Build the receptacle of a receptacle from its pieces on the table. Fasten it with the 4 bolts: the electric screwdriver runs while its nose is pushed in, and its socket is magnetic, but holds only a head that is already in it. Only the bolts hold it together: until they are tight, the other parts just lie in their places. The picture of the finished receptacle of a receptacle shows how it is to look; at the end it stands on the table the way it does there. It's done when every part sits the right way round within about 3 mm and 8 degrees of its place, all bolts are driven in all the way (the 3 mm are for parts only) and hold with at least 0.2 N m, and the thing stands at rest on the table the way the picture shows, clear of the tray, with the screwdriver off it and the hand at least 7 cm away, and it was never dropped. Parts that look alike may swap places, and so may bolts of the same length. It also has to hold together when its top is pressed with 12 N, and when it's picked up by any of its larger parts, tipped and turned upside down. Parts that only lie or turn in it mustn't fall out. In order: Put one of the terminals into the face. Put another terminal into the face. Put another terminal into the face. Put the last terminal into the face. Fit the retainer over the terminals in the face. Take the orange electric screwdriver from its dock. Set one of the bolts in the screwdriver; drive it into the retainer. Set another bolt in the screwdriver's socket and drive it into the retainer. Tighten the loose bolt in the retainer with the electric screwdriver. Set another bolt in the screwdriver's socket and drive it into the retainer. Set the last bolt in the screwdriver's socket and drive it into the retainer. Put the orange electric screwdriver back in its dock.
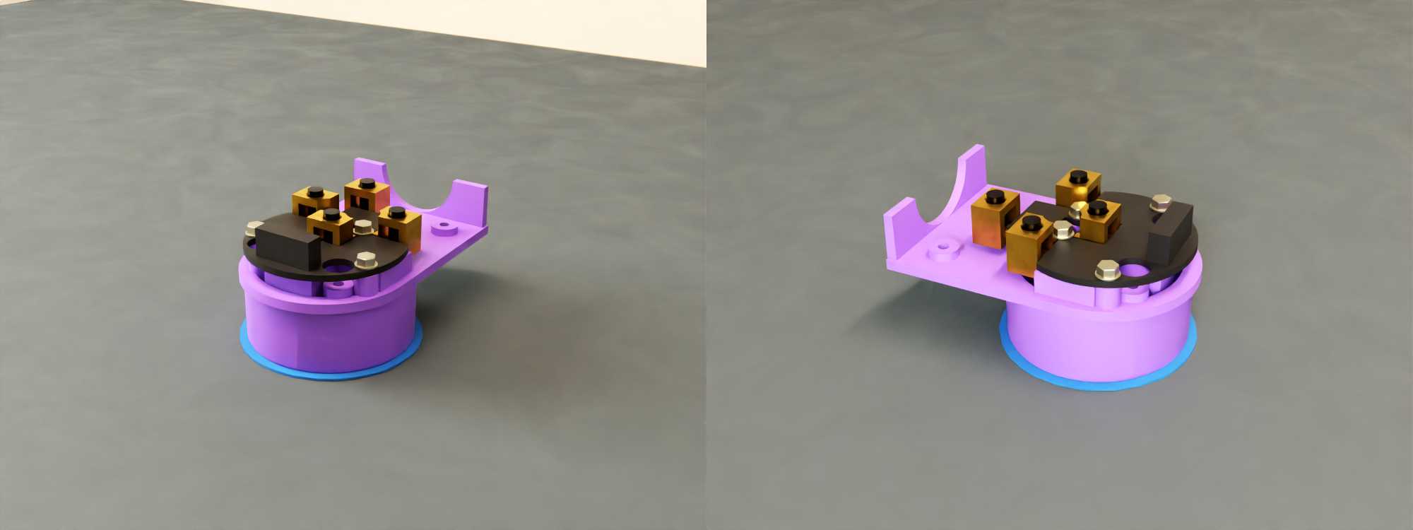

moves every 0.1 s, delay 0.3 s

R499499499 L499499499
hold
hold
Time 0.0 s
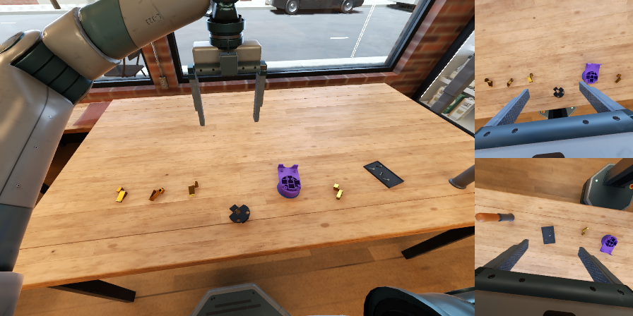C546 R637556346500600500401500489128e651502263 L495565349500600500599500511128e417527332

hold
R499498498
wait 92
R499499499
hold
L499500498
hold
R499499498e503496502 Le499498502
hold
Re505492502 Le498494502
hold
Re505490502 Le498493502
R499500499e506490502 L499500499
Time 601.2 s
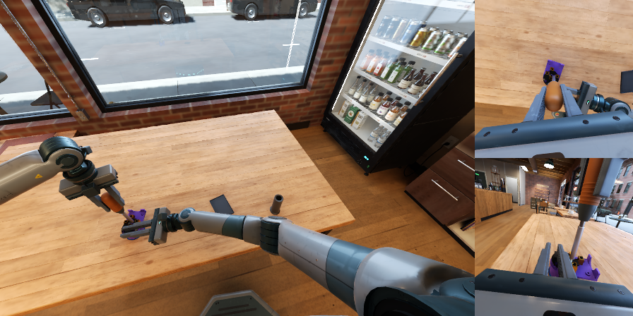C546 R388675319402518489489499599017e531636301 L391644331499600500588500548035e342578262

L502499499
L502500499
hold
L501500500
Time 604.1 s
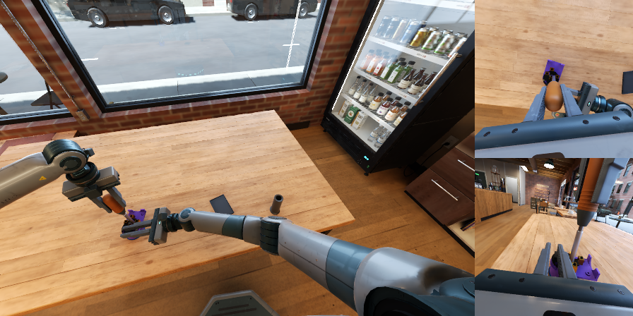C546 R388675319402518489489499599017e531636301 L391646331499600500588501548035e342579262

L501503499
hold
hold
hold
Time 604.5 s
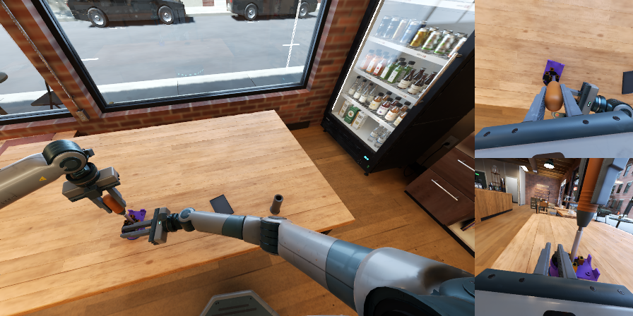C546 R388675319402518489489499599017e531636301 L391646331499600500588500548035e342579262

L501502500
L501503500
hold
L501503499
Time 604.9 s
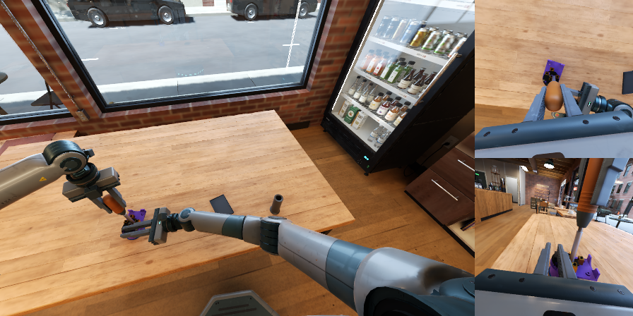C546 R388675319402518489489499599017e531636301 L391647331500600500588500548035e342579262

hold
hold
hold
L501503500
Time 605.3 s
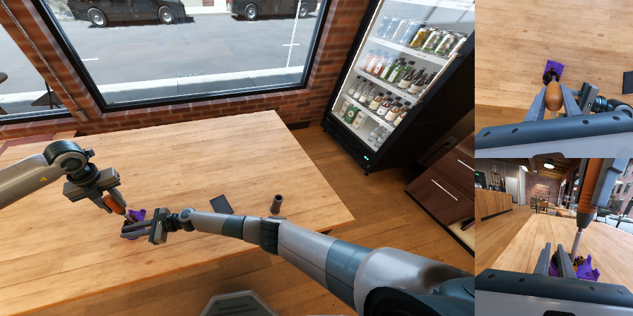C546 R388675319402518489489499599017e531636301 L391647331500600500588500548035e342579262

hold
hold
L501503499
hold
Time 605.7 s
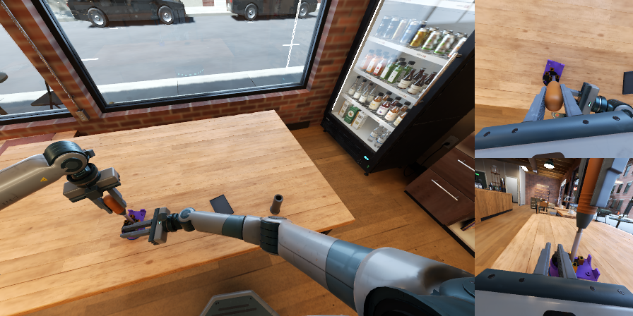C546 R388675319402518489489499599017e531636301 L391647331499600500588500548035e342579262

hold
hold
L501503499
hold
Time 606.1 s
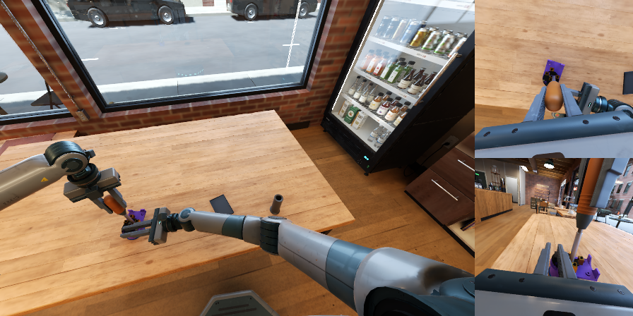C546 R388675319402518489489499599017e531636301 L391648331499600500588500548035e342579262

hold
L501503500
hold
hold
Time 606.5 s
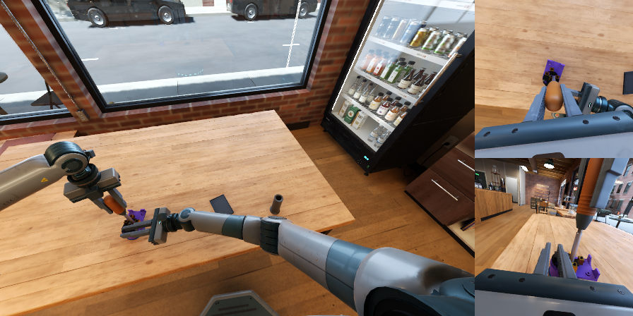C546 R388675319402518489489499599017e531636301 L391648331499600500588500548035e342579262

L502503499
hold
hold
L501503499
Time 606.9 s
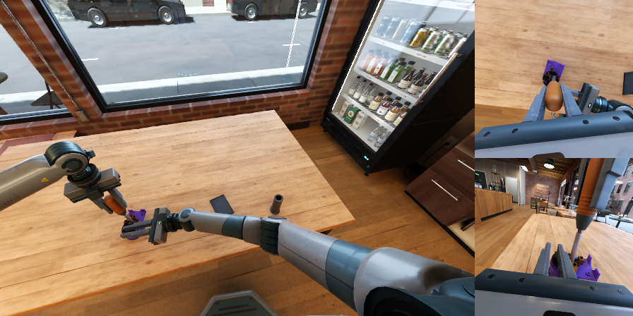C546 R388675319402518489489499599017e531636301 L391648331500600500587500549035e342579262

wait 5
Le503514497
hold
hold
hold
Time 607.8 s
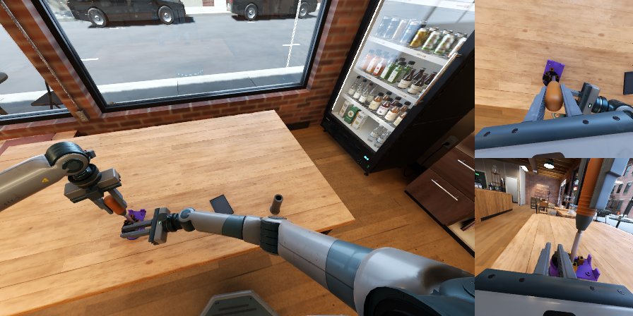C546 R388675319402518489489499599017e531636301 L391648331499600500588500548035e342579262

R501501500
R501503500
R501504499
R501504499
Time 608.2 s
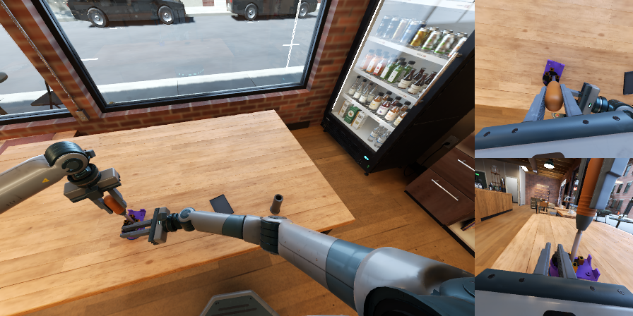C546 R388674319402518489489499599017e531636302 L391648331499600500588500548035e343582262

L501502499
R501501499 L501500499
L501496500
L501490500
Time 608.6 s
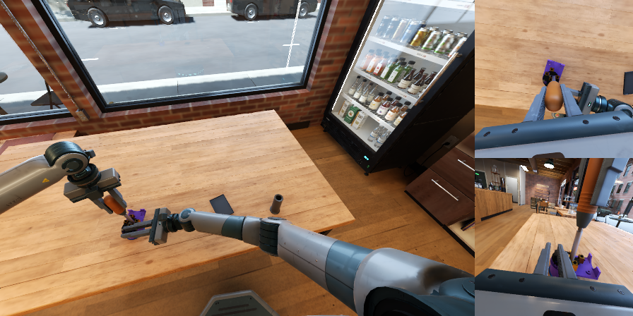C546 R388675319402518489489499599017e531637301 L391648331499600500588500548035e343582262

L501483500
L501476499
L501471499
R505499499 L501475498
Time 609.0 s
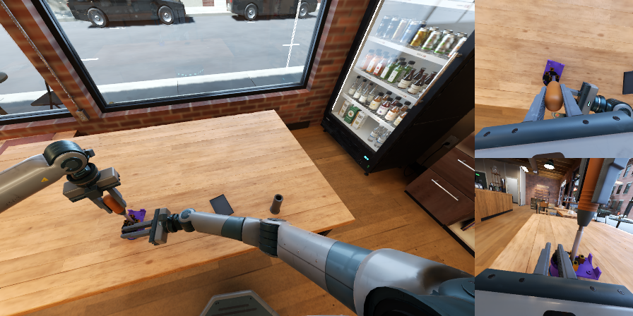C546 R388675319402517489489499599017e530637300 L391647331499600500588500548035e342582262

R509494501
R515487502
R522480504
R524479502
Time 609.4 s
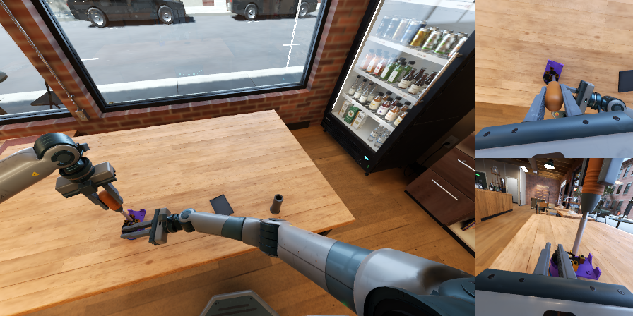C546 R388675319402517489489499599017e531637300 L391639331500600501588500548035e342579262

R520483502
R512489499
R506494499
hold
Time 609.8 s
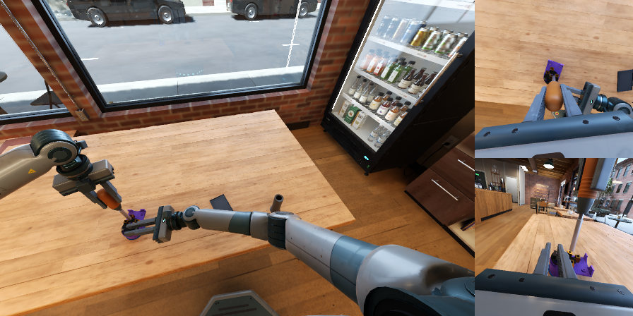C546 R394671320402518490489499599017e539635305 L391638331500600501588500548035e342579262

hold
hold
hold
hold
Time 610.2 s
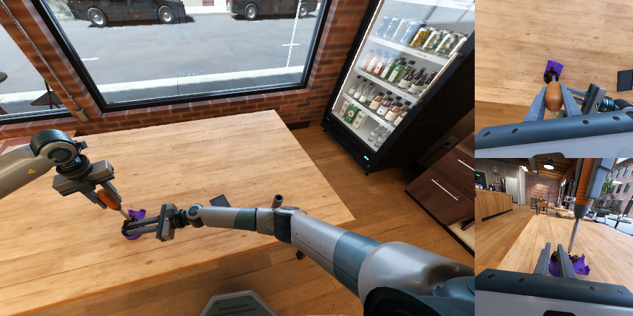C546 R397669320402518489489499599017e543634308 L391638331500600501588500548035e342579262

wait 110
R505498501
R511497503
R523494508 L506497500
R537491513 L513496501
R550488519 L527495503
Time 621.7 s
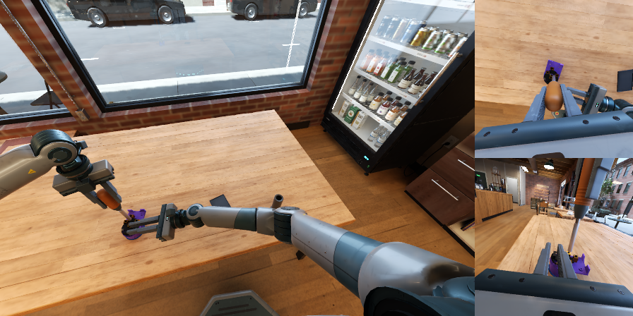C546 R397668320402518489489499599017e543634308 L391638331500600501588500548035e342579262

R558486522 L540495504500500500500
R562485524 L554494506
R564486524e556488508 L561493507
R565486525 L566492508e529507550
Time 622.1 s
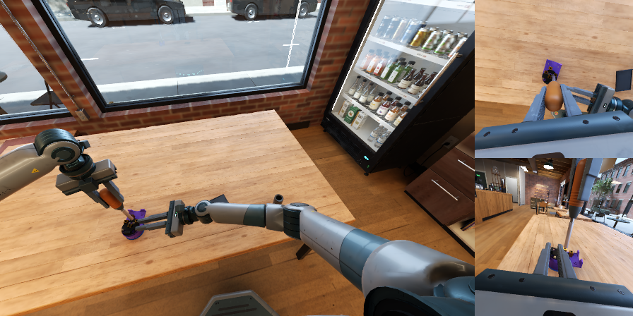C546 R407667324402518490489499599017e553633311 L394638331500600501588500548035e343580264

R565485524 L568492509e530497554
R564485524 L569492509e532489557
R564487524 L571492509500500499500e535486558
R563488524 L571492508e540487556
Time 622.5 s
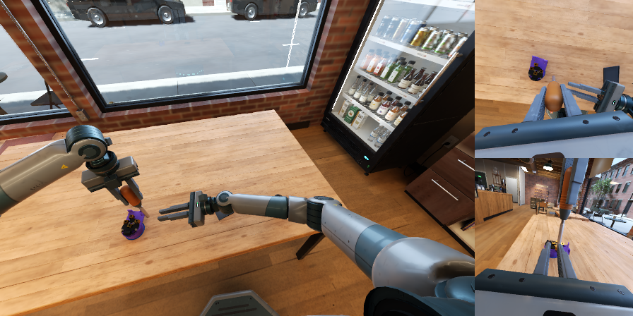C546 R427663332402518490489499599017e572629314 L412637333500600501588500548035e350585277

R563488525 L570492508e543484555
R564488524 L569493508
R565487524 L569494507
R566487525 L569493508e554490547
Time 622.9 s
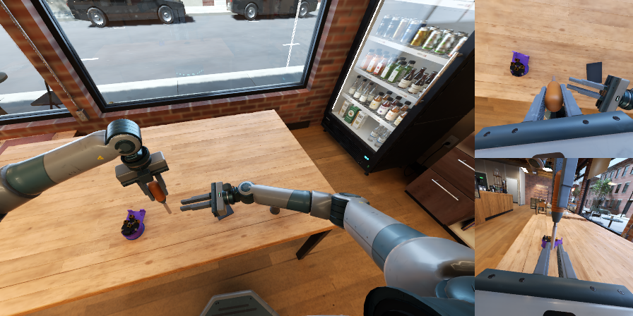C546 R447658340402518490489499599017e589625314 L434635336500600501588500548035e361581296

R566487526 L569492508e556484544
R566487526 L568491509
R566485527 L568491507
R565484527 L568492506
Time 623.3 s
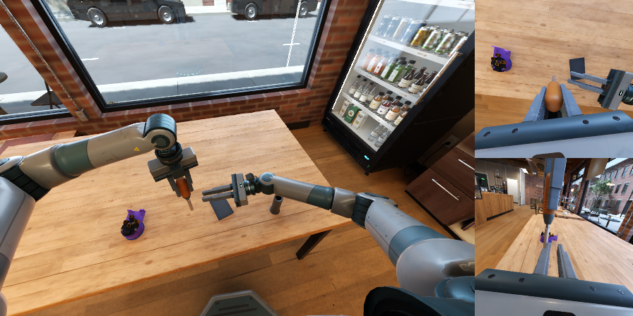C546 R468654348402518490489500599017e603620310 L457633339500600500588500548035e377578312

R565484527e525488491 L569491507
R564485526 L570491508
R563486525 L571492508
R562485525 L571494508
